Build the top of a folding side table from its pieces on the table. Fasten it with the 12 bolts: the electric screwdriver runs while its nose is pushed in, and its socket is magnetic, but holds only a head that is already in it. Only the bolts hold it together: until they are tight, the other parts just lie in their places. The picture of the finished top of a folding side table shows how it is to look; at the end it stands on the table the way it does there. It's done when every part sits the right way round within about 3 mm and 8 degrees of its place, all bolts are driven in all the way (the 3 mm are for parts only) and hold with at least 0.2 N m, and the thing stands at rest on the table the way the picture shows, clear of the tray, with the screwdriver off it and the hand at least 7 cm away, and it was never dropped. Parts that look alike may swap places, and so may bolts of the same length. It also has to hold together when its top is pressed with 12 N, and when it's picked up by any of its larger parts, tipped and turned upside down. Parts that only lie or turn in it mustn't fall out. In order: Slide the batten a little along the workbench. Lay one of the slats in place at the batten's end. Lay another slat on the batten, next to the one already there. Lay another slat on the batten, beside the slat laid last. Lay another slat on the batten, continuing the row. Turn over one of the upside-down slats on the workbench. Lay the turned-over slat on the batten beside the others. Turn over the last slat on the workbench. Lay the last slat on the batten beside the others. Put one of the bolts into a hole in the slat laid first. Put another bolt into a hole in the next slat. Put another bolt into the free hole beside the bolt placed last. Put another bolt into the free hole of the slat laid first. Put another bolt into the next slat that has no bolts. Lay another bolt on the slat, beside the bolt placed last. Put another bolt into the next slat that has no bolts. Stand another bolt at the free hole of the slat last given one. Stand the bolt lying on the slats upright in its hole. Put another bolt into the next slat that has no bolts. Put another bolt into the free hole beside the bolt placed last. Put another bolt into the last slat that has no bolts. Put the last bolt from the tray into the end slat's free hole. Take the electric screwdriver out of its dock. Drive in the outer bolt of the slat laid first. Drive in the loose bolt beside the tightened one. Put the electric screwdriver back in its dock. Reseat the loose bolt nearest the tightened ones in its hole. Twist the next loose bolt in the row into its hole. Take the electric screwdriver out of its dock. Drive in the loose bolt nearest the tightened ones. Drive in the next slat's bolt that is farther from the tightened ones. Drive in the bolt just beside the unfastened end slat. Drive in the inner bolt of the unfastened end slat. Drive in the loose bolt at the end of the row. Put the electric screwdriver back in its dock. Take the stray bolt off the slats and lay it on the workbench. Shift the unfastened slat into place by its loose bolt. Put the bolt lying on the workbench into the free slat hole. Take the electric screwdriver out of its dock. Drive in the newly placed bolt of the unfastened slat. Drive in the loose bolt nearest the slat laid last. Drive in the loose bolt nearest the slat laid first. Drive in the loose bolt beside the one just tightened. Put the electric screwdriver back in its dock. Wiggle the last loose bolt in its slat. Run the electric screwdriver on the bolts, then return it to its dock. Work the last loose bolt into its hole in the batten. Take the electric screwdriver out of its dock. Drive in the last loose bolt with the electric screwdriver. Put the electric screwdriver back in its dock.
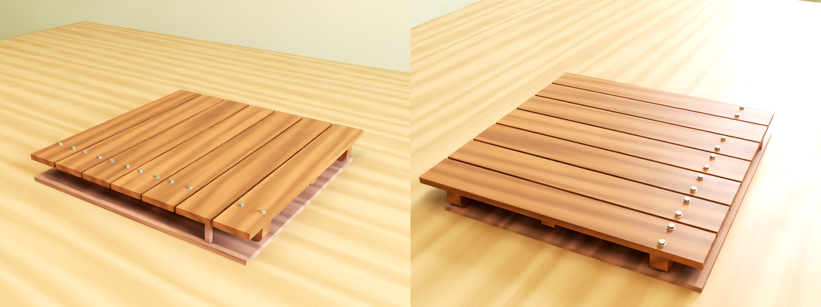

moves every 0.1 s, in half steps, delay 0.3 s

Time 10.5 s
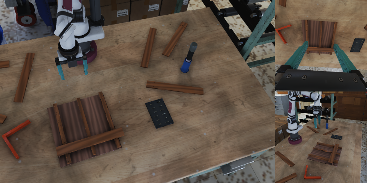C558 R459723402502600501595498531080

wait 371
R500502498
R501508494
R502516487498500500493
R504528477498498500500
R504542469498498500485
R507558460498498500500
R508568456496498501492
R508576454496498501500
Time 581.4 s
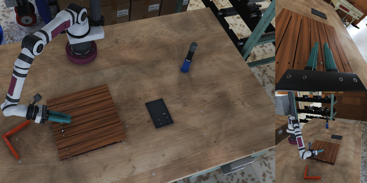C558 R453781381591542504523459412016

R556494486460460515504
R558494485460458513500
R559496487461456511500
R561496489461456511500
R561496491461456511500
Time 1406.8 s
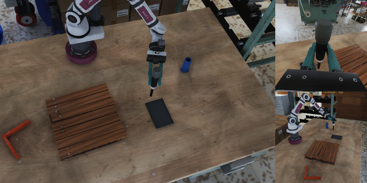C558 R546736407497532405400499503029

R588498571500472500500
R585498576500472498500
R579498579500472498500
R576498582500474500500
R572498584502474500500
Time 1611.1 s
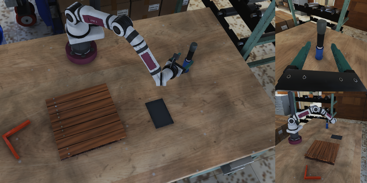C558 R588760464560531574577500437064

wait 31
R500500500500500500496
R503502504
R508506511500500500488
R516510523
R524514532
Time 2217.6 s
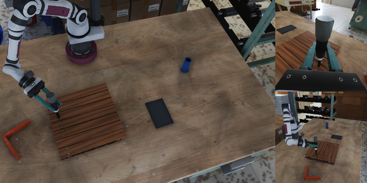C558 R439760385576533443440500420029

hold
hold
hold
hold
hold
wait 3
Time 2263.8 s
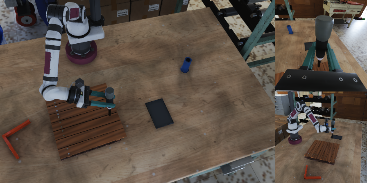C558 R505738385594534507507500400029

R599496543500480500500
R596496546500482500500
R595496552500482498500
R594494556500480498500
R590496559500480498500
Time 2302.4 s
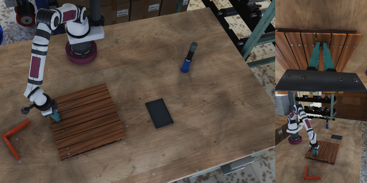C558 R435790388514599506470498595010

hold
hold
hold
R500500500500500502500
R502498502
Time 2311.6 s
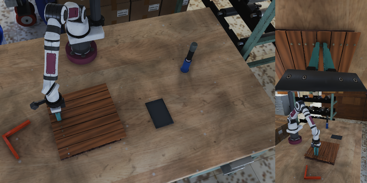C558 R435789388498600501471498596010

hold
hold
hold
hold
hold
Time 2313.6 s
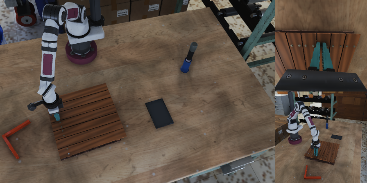C558 R435790388500600502471498596006

R500502500501500494500
R500502500503500493500
R500504498501500494500
R500504498501500494500
R500504498501500496500
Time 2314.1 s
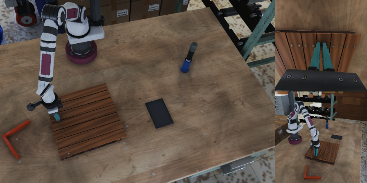C558 R435790388503600503471498596006

R500504498501500496500
R500504498501500494500
R500504498501500494500
R500502498501500496500
R500502498501500494500
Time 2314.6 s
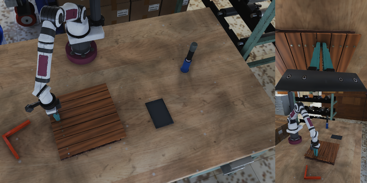C558 R435790388508600505470498595006

R500502498501500494500
R500502500501500494500
R500502500501500494500
R500502500503500493500
R500502500503500493500
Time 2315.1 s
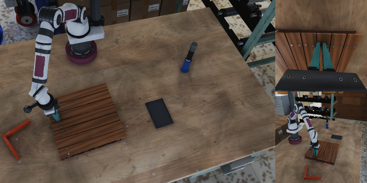C558 R435790388513599506470498595006

R500502498503502493500
R500502498503500493500
R500502498501500494500
R500502498501500494500
R500502498501500494500
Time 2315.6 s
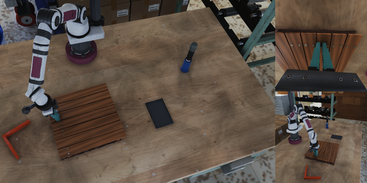C558 R435790388518598508470498595006

R500502498501502494500
R500502500501502494500
R500502500501500494500
R500502498503500493500
R500502498503500493500
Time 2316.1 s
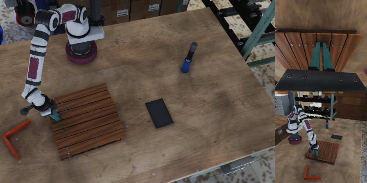C558 R435790388522597509470498595006

R500502500501500494500
R500502500501502494500
R500502500501500494500
R500502500501500496500
hold
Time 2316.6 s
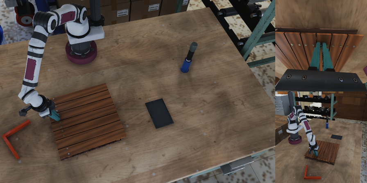C558 R435789388527596510470498595006

hold
hold
hold
R500502500500500500514
R500502500500500500504
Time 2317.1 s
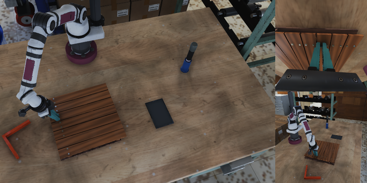C558 R435789388529595511470498595006

hold
hold
hold
hold
hold
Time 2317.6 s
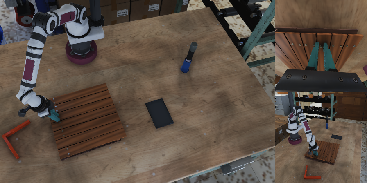C558 R435789388529595511470498595010

hold
hold
hold
hold
hold
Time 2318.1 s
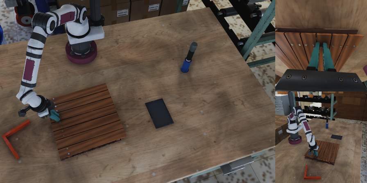C558 R435789388529595511470498595010

R500500500498500502500
R500500500497500509500
R500500500497500515500
R500500500494500521500
R500500500492500526500
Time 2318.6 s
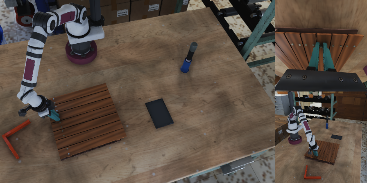C558 R435789388526596510470498595010

R500500500493500528500
R500500500496500521500
R500500500497500509500
hold
hold
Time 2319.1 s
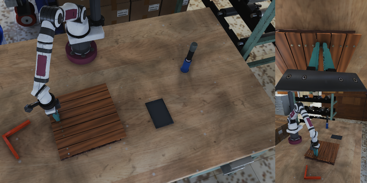C558 R435790388505600504471498596010

hold
R500500500500500500505
R502498500500500502500
R502496502498500502504
R503494504499500504500
R504492501499500506500
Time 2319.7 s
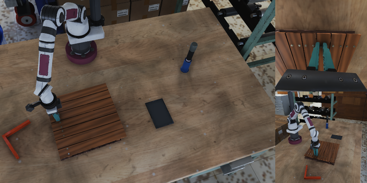C558 R435790388505600503471498596010

R504488501499500506500
R502484502
R500486500
R500488500
hold
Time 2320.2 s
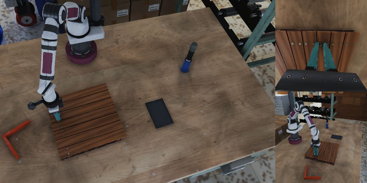C558 R436787388500600502471498596014

hold
hold
hold
hold
hold
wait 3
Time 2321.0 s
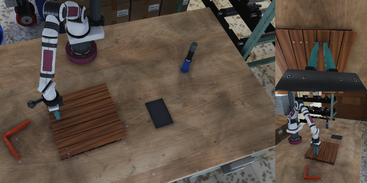C558 R436785389500600502471498596014

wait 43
R500504500500500500503
R502508500
R502510500500500500497
R502512500
R502514500
R502512500
R502510500
R502506500
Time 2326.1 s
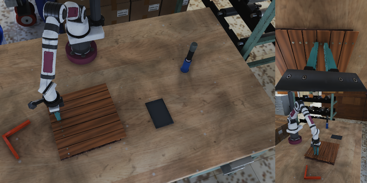C558 R436788388500600502471498596011

R500504500
hold
hold
hold
hold
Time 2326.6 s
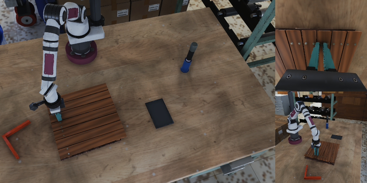C558 R436790388500600502471498596011

hold
hold
R500500500500500500489
hold
hold
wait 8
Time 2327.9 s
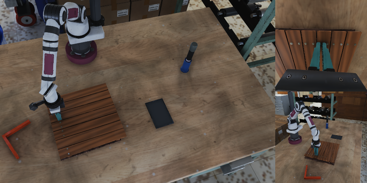C558 R436790389500600502471498596006

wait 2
R500500500498500502500
R500502500497500505500
R500502500497500507500
R500502500499500506500
R500502500499500506500
R502502500499500506500
R502502500499500504500
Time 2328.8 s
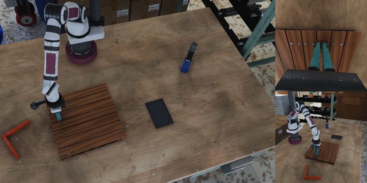C558 R436790389496600501471498596006

R502502500499500504500
R502502500497500505500
R502502500497500505500
R502502500499500506500
R502502500499500506500
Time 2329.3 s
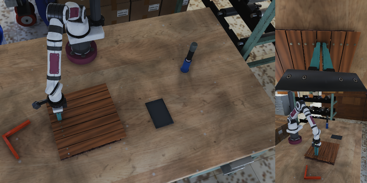C558 R436790388491600499471498596006

R502502500499500506500
R502502500499500504500
R502502500499500504500
R502502500497500507500
R500502500497500507500
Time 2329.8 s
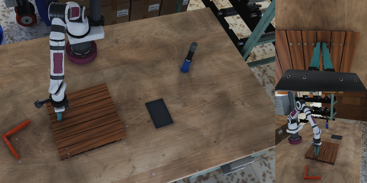C558 R436790388486599498471498596006

R500502500499500506500
R500502500499500506500
R500502500499498506500
R500502500499500506500
R500502500499500506500
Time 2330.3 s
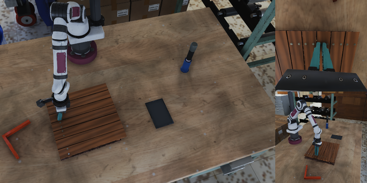C558 R436790388481598496471498596006

R500502500499500506500
R500502500499500506500
R500502500499500506500
R500502500497500507500
R500502500497500507500
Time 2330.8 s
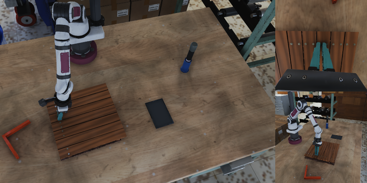C558 R436790388476597495471498596006

R500502500499500506500
R500502502499500506500
hold
R502502502501500504500
R502502502500500502500
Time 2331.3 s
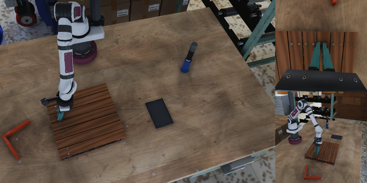C558 R436790388471596493471498596006

hold
hold
hold
R502502502500500500514
R502502502500500500505
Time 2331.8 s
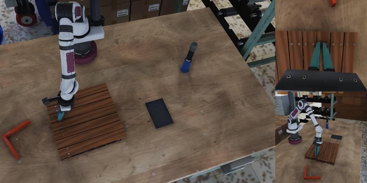C558 R436790388470595493471498596006

hold
hold
hold
hold
hold
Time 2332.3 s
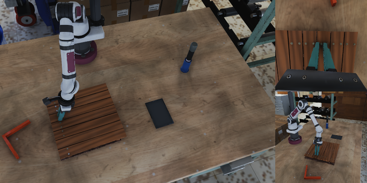C558 R436790388470595492471498596011

hold
hold
hold
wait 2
R498502500503500495500
R498500500504500489500
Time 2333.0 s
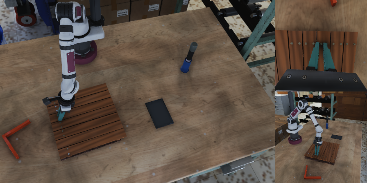C558 R436790388470595492471499596011

R498500500505500483500
R498500500506500479500
R500502500508500474500
R500502500508500474500
R500502500505500481500
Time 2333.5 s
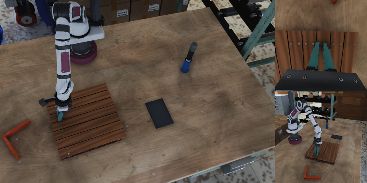C558 R436790389481598496471498596011

R500500500503500491500
hold
hold
hold
hold
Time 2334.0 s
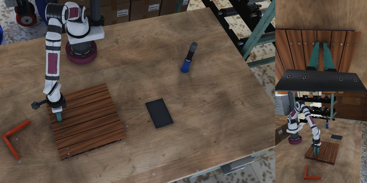C558 R436790388495600500470498596011

R498500500
R496500499502500498500
R494500499501500496500
R493498497501500494500
R493500497501500494500
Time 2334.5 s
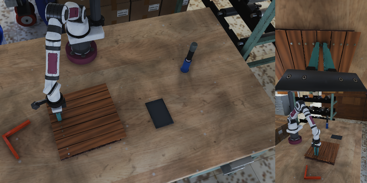C558 R436790388495600501470498596011

R494502499501500496500
hold
hold
hold
hold
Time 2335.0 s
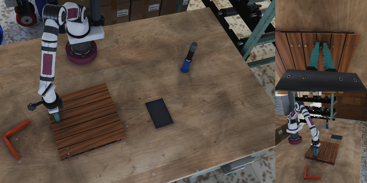C558 R434790388500600502470498596011

hold
hold
hold
R500500500500500500489
hold
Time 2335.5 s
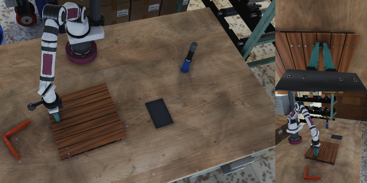C558 R434790388500600502470498596011

hold
hold
hold
hold
hold
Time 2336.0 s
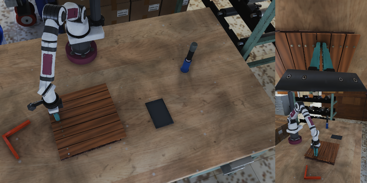C558 R434790388500600502470498595006

hold
hold
hold
hold
hold
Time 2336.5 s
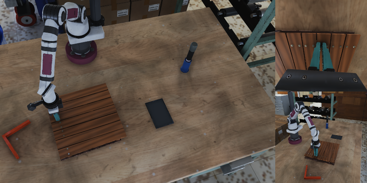C558 R434790388500600502470498595006

R500502500502500498500
R500502500503500495500
R500502500501500496500
R500502500501502496500
R500504500501502494500
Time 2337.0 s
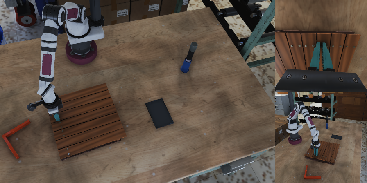C558 R434790388501600503470498595006

R500504500501500494500
R500504500501500494500
R500504500503500493500
R500504500503500493500
R500502500501500496500
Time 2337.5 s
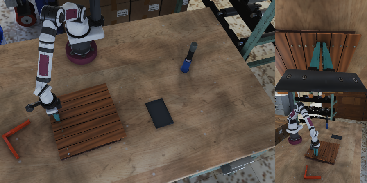C558 R435790388506600504471498596006

R500502500501500494500
R500502500503500493500
R500502500503500493500
R500502500503500493500
hold
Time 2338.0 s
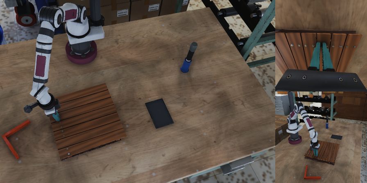C558 R435790388511599505470498595006

R500502500501502494500
R498502500503502493500
R498502500503500493500
R500502500503500493500
R500502498501502494500
